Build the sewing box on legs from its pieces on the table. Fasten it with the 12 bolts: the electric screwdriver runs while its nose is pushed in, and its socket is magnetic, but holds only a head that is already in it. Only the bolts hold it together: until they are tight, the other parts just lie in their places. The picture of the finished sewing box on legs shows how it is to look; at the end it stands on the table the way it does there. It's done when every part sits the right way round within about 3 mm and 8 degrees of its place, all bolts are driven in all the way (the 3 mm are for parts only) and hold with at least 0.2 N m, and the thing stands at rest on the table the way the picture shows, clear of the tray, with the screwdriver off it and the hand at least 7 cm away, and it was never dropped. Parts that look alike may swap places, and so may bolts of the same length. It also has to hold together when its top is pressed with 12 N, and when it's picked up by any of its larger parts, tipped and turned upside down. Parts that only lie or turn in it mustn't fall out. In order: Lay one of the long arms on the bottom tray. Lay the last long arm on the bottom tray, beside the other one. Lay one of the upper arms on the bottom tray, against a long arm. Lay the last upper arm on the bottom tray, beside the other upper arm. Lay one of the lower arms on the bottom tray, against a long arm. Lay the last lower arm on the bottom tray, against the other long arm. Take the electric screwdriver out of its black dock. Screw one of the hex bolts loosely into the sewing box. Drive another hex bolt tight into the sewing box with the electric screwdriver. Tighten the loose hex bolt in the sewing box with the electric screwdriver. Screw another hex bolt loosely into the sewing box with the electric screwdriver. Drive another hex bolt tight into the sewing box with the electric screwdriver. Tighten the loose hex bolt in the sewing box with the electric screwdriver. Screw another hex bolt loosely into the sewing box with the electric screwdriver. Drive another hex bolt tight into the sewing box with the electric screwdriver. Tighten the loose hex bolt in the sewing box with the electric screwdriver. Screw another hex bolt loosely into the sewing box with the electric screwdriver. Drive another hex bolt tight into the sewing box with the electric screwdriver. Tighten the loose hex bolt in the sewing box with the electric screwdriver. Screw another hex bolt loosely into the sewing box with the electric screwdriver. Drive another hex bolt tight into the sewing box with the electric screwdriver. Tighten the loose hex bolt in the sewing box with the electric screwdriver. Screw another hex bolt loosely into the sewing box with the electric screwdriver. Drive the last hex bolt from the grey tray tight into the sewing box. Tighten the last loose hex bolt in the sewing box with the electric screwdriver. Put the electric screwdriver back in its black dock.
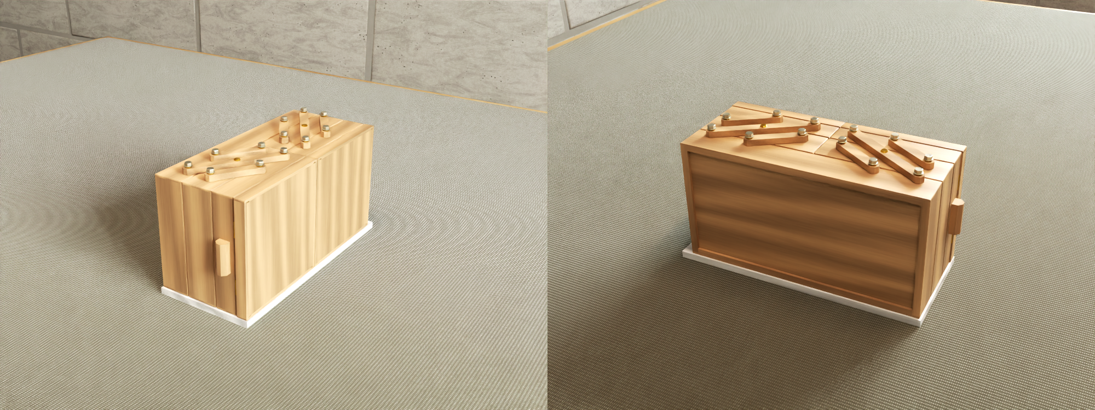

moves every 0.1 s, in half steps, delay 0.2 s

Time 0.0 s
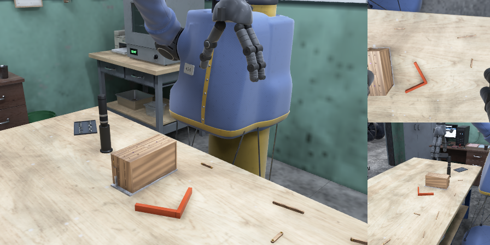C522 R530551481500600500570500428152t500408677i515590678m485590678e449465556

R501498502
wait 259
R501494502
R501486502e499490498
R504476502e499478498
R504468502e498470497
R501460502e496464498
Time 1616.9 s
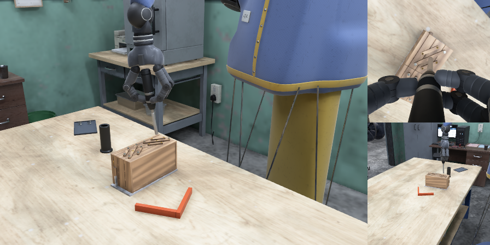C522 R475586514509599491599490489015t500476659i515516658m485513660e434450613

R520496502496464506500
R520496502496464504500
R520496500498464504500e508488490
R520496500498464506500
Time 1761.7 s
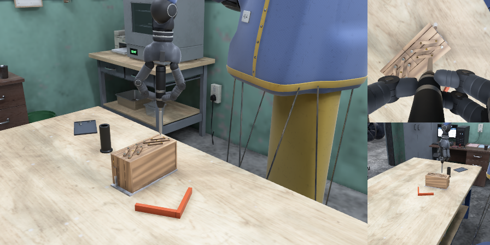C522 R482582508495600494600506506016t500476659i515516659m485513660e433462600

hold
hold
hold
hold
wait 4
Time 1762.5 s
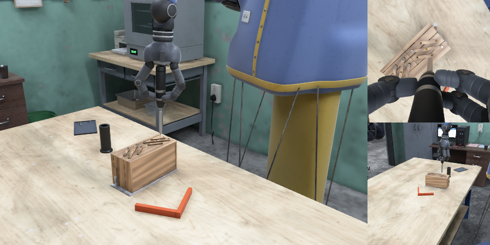C522 R482582508495600494600506506016t500476659i515516659m485513660e433462600

hold
hold
hold
hold
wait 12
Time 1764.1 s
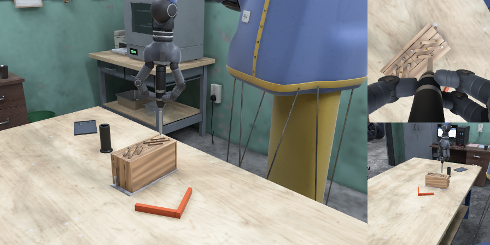C522 R482582508495600494600506506016t500476659i515516659m485513660e433462600

hold
hold
hold
hold
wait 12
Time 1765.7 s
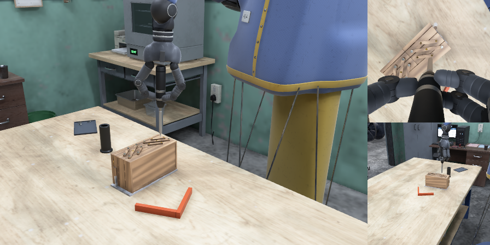C522 R482582508495600494600506506016t500476659i515516659m485513660e433462600

hold
hold
hold
hold
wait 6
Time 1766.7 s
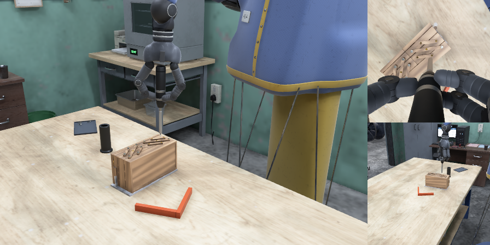C522 R482582508495600494600506506016t500476659i515516659m485513660e433462600

R504502500
R506510502
R506516502e496510500
R506514502
R504508500
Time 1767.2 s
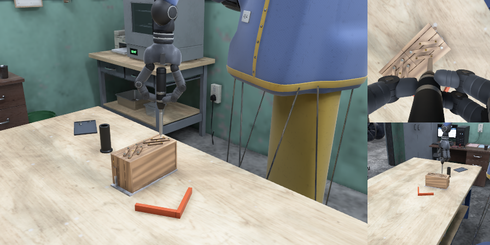C522 R482585509495600494600506506016t500476659i515516659m485513660e432464599

hold
hold
hold
hold
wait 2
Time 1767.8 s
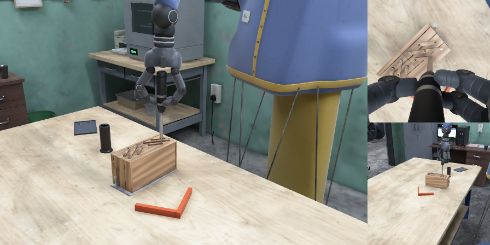C522 R482586509495600494600506506016t500476659i515516659m485513660e432464599

hold
hold
hold
hold
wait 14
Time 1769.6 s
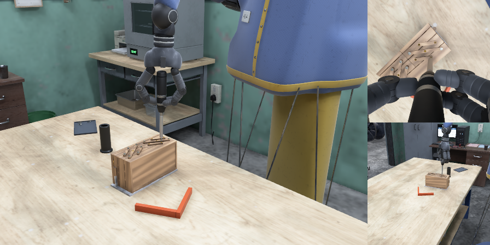C522 R482586509495600494600506506016t500476659i515516659m485513660e432464599

hold
hold
hold
hold
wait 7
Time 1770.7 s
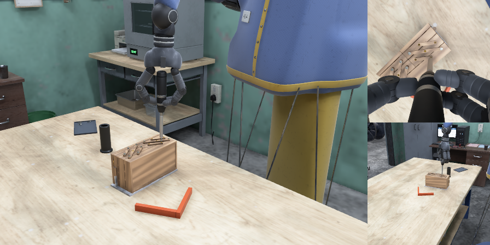C522 R482586509495600494600506506016t500476659i515516659m485513660e432464599

hold
hold
hold
hold
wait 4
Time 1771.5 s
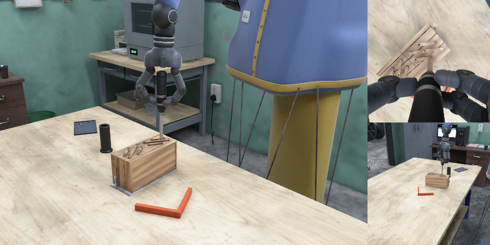C522 R482586509495600494600506506016t500476659i515516659m485513660e432464599

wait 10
Rm500490494
hold
hold
hold
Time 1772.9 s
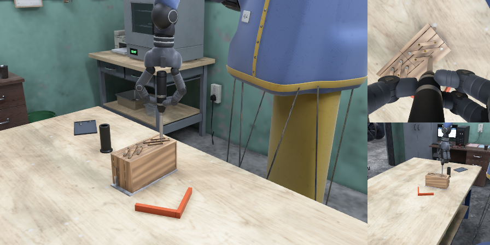C522 R482586509495600494600506506016t500476659i515516659m485513660e432464599

hold
hold
hold
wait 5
R504498500
